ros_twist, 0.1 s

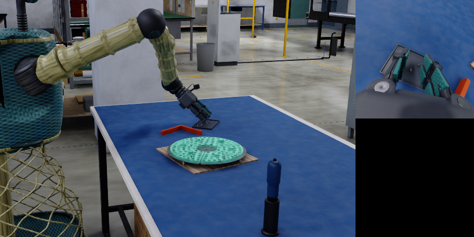R 842 -183 46, 63 -39 -67, -52 -85 0, 36. Base. Camera -30 -2162 646, 33 90 -27, 94 -35 0

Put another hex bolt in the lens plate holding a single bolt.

twist: {linear: {x: -0.021, y: 0.012, z: 0.002}, angular: {x: -0.53, y: -0.82, z: 0.00}}
gripper: {position: 0.039}
cmd_vel: {linear: {x: 0.000, y: 0.000}, angular: {z: 0.00}}
